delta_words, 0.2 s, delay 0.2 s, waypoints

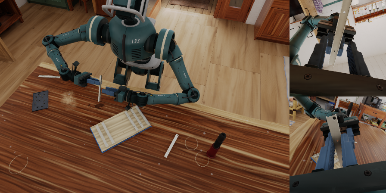R -258 853 748, 95 0 -31, -27 -50 -82, 13. L -220 882 718, -95 0 32, -28 -50 -82, 34. Base. Camera 1072, -1 80 61, 100 1 0

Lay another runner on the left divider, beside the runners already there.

R up 1 tipaway 0 close 6 L left 15 away 5 B500500500
